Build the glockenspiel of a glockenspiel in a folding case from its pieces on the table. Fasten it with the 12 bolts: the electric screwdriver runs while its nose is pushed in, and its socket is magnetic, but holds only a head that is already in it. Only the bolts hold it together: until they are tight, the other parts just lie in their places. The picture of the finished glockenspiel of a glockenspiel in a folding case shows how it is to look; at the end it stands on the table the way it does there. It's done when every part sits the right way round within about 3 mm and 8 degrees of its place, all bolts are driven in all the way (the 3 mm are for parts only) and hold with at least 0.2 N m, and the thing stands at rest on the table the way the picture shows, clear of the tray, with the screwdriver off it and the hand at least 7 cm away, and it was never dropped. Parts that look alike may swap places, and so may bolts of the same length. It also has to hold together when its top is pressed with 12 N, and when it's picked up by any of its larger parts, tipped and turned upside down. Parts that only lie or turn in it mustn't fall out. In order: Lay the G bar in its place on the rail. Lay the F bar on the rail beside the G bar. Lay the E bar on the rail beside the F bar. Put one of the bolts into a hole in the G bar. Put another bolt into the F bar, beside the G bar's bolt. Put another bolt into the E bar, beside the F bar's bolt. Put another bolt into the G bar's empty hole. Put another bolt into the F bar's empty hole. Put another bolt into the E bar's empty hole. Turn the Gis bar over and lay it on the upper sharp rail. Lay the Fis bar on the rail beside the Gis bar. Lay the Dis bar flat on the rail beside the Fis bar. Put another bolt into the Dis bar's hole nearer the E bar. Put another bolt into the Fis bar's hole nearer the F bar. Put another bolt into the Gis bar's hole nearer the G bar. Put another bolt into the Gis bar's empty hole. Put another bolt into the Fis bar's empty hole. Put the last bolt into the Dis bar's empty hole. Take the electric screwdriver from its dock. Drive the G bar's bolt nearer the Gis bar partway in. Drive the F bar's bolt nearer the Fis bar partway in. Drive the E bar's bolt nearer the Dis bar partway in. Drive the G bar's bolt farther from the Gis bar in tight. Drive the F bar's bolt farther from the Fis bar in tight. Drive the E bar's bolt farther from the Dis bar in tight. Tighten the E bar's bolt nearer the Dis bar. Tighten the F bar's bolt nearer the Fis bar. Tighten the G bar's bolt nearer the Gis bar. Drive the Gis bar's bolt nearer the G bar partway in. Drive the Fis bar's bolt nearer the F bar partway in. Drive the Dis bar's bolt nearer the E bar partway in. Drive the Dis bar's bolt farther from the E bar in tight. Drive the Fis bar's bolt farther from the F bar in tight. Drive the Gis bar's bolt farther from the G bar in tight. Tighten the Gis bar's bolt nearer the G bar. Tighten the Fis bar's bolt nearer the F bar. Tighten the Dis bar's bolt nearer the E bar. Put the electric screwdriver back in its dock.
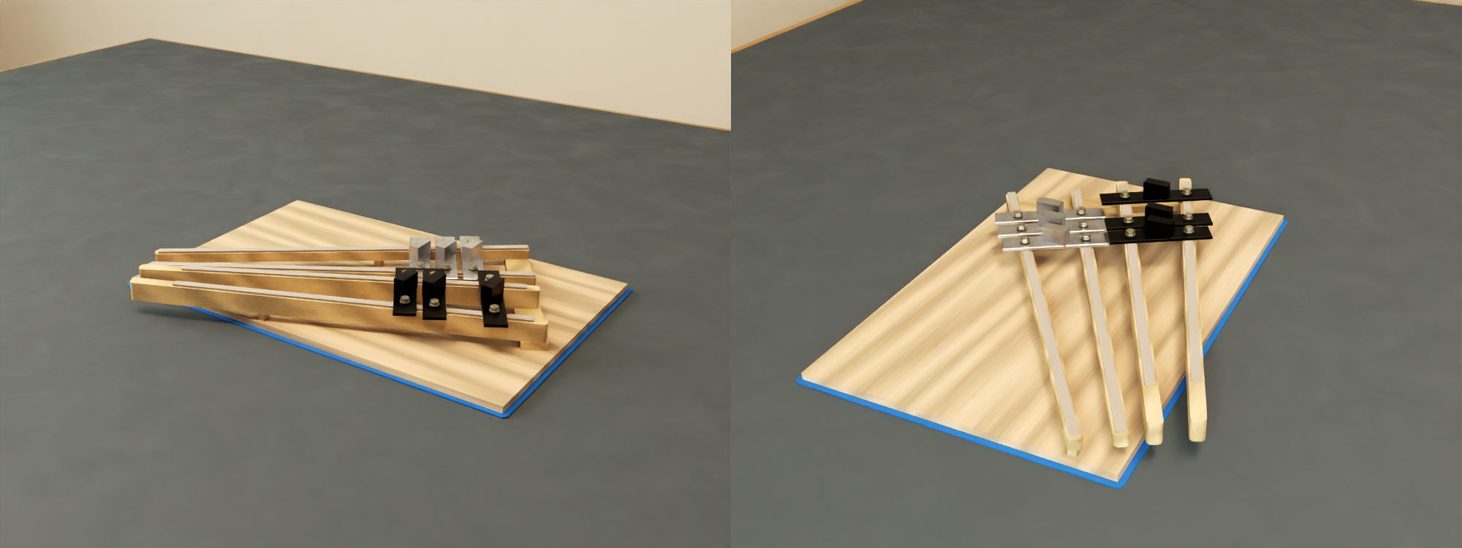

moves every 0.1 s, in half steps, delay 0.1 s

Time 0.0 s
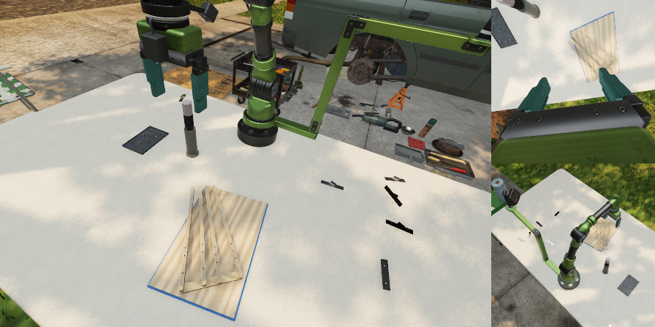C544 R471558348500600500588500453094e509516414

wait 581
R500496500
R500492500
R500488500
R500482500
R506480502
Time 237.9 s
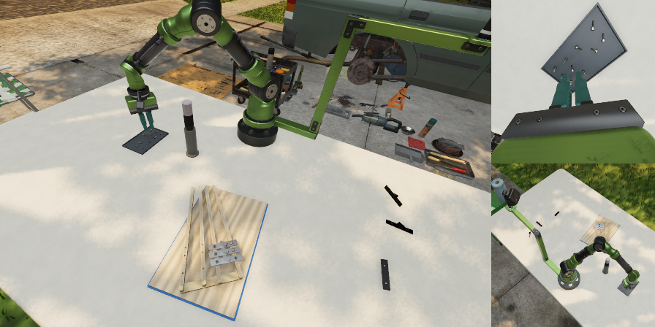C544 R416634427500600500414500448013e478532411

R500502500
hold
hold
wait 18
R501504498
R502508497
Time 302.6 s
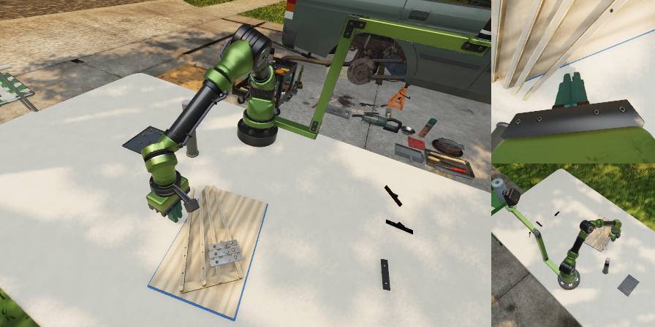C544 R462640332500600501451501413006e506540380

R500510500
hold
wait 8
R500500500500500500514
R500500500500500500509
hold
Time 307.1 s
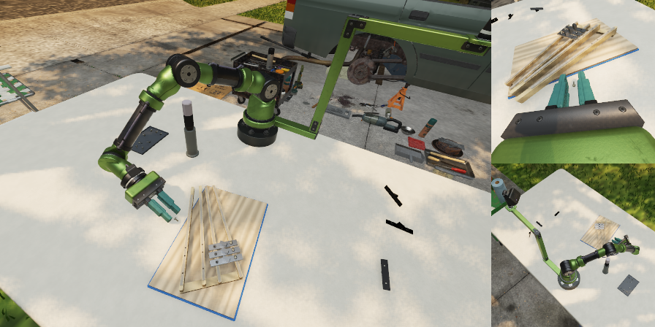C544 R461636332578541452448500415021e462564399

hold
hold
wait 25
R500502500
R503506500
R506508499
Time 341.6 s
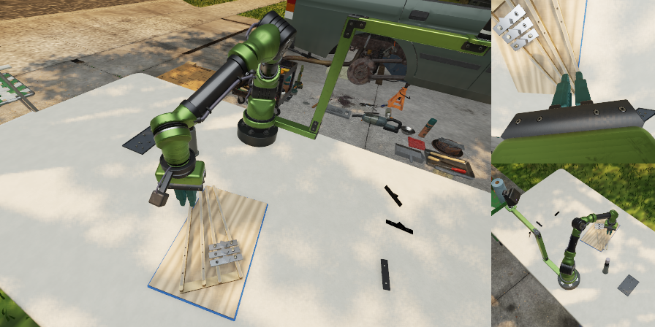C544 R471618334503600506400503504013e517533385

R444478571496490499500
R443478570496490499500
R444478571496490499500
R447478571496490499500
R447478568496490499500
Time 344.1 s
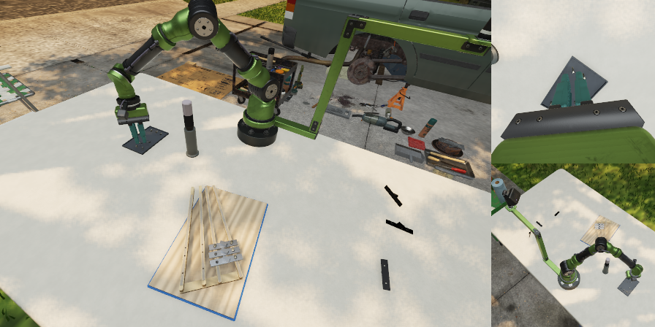C544 R415634407506599487406501466013e475534411

hold
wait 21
R502504494
R503510490
R504514485
R504516485
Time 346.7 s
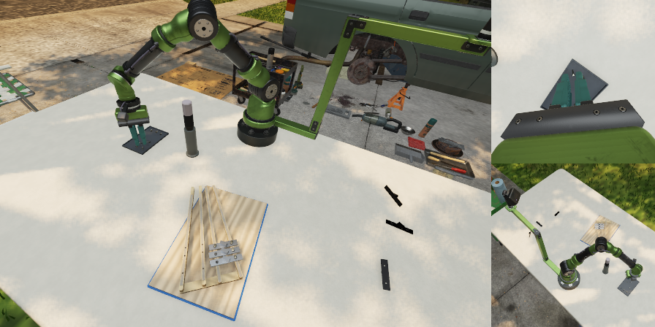C544 R415636405506599487406501465013e475534410

R504518488
R503518492
R501514496
R501510498
R500506500
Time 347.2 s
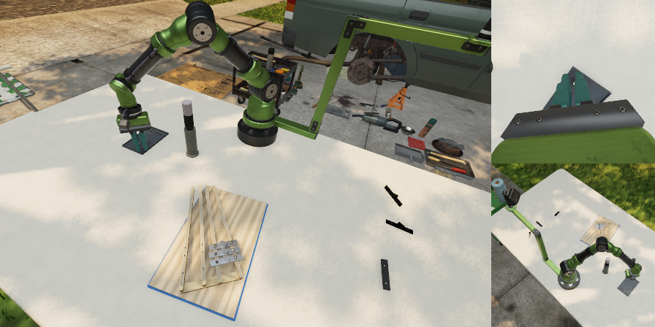C544 R416640403506599487406501465013e474536408

R500502500500500500487
hold
hold
hold
hold
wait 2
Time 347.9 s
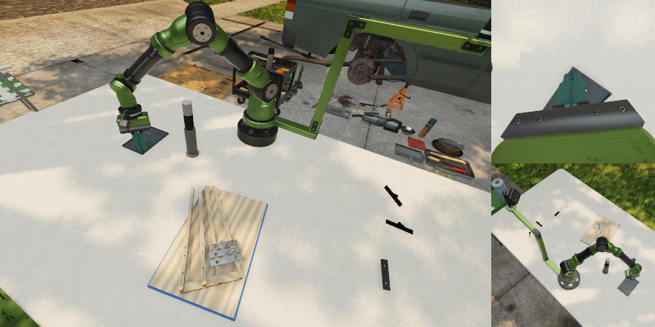C544 R416640403506599487406502465006e474536408

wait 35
R500500500
R500494500
R500486500
R500480500
R504472498
R509460495
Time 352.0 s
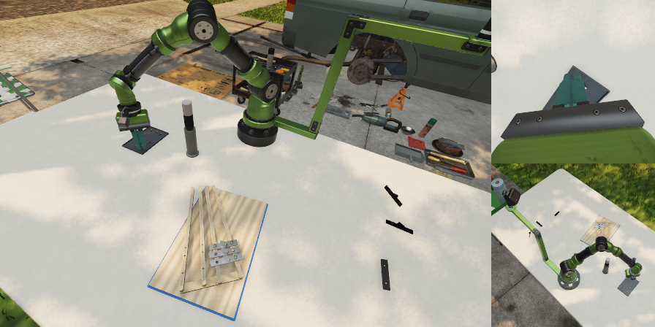C544 R416637403506599487406501466006e475535409

R517448491500498500500
R525436487
R532424482502498501500
R537416478
R541414476501496498500
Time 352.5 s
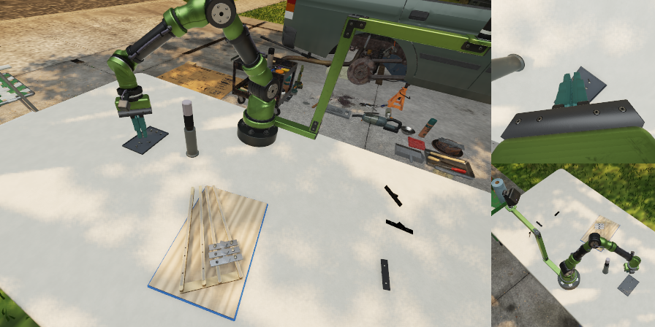C544 R423620399505599487407500464006e486526411

R545416475501496498500
R551420471502496501500
R556428468502496501500
R561434464503494500500
R568444462503494500500
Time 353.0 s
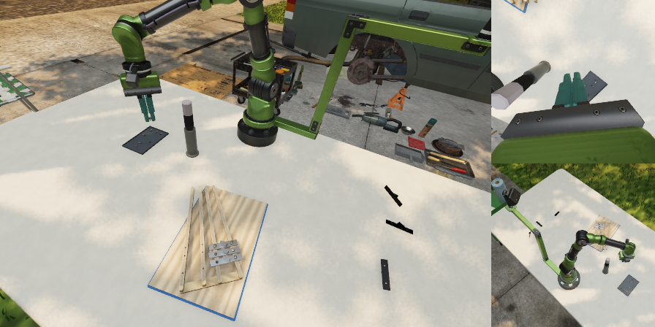C544 R436598392505599488408500461006e503516418

R571456461502494501500
R572474460502494501500
R572498460503492500500
R570518459503492500500
R570532459502494501500
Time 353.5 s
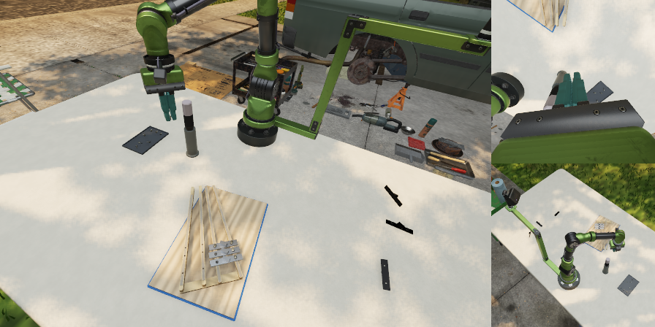C544 R456591381504600491411500455006e514512428

R569540460502494501500
R566544461502492501500
R566544461503492502500
R565542462503492502500
R564542464502492501500
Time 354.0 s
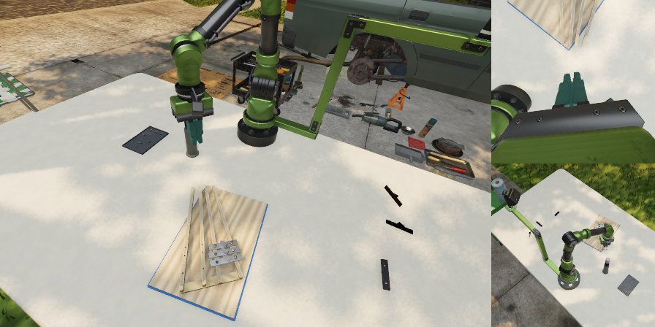C544 R475602370503600494414499449006e517511428

R563542465502494501500
R566542465502494501500
R566542465502492501500
R566542465502492501500
R566542465503494500500
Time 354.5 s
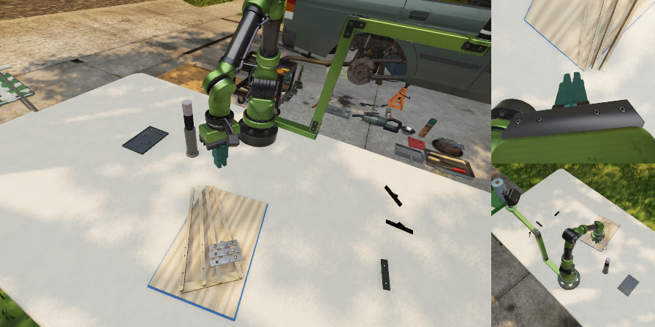C544 R492614360501600496418499443006e519512421

R567542463503492500500
R569544460502492501500
R569546460502494501500
R569548460502494501500
R564546464502494501500
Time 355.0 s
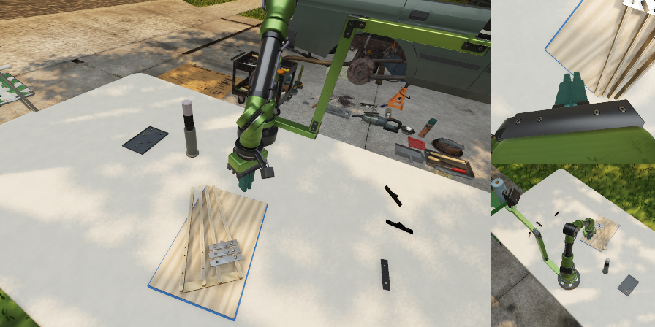C544 R511627350501600499422500438006e523517408

R553544471502494501500
R539538480
R521530489500498500500
R509520495
R504514498
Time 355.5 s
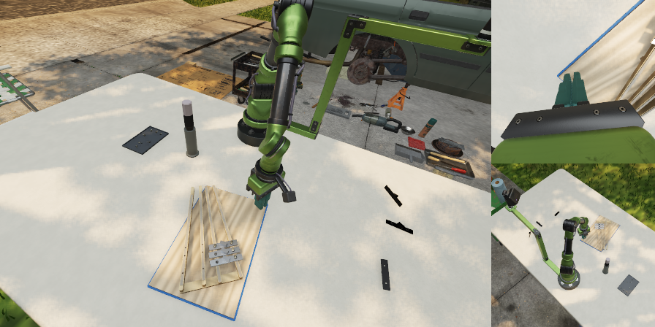C544 R522637344500600501424500435006e528523397

R501508498
hold
hold
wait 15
R500502500
R500504500
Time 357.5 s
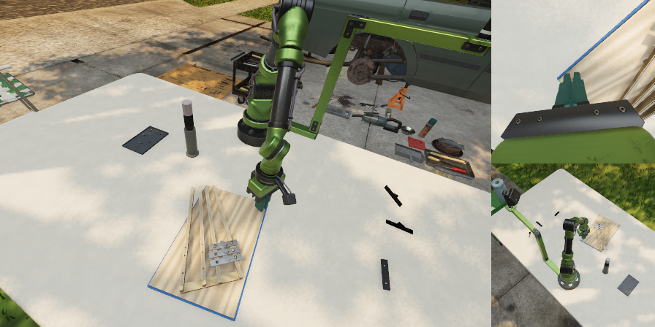C544 R522638344500600500424500435006e528524396

R500506500
R500506500
R500506500
R500506500
hold
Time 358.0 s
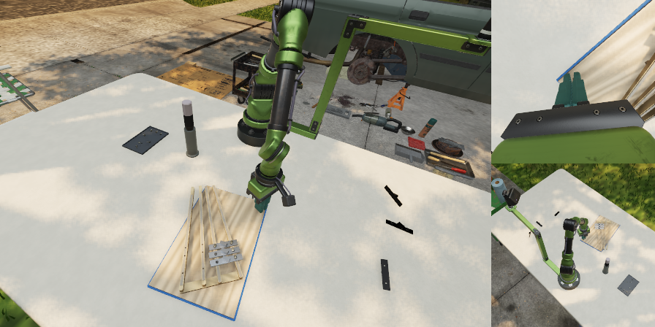C544 R522640343500600500424500435006e529524395

hold
hold
hold
Re510502497
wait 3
R500504503500500500514
R500504503500500500509
hold
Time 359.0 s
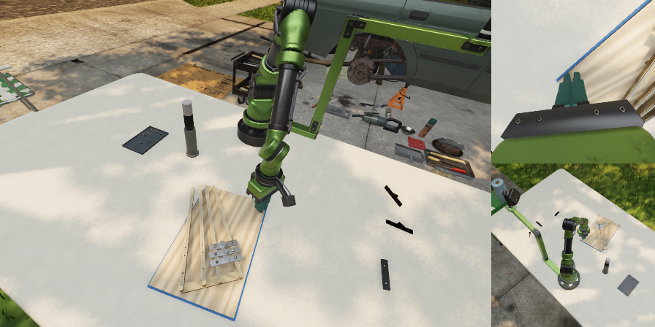C544 R522640343500600500424500435006e530524395

hold
hold
hold
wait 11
R500498500
R498492499498500499500
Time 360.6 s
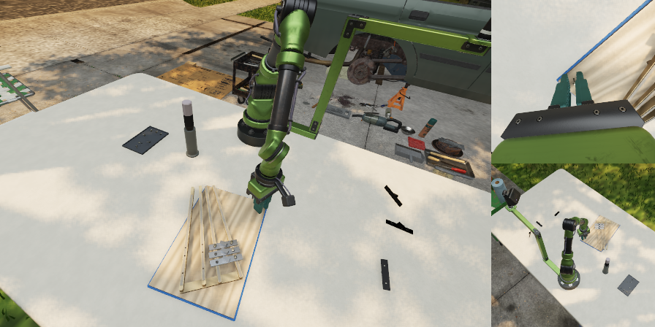C544 R522640344500600500424500435015e530524395

R498484499494500495500
R500474500489500491506
R500462500481498482500
R502450501474498475500
R500440500466498468500
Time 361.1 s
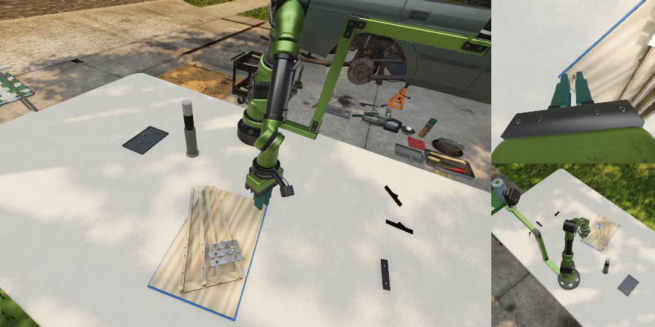C544 R522634344508599492424500435015e525520401

R500436500463498466500
R497434500462498465500
R499432502462498465500
R498432499459498465500
R498430499459498465500
